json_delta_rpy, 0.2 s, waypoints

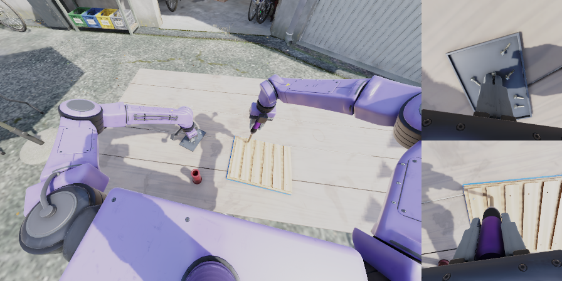R 546 -102 935, 0 0 -100, 7 -100 0, 31. L 495 216 776, 4 -3 -100, 67 74 0, 1. Base. Camera 115 15 1470, 49 11 -86, 22 -97 0

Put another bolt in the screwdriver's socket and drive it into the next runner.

{"right": {"position": {"x": 0.2, "y": 0.1, "z": -2.2}, "grip": 0.22}, "left": {"position": {"x": 0.3, "y": 0.2, "z": -1.4}, "rotation": {"roll": 0.0, "pitch": 0.0, "yaw": 0.3}, "grip": 0.00}}
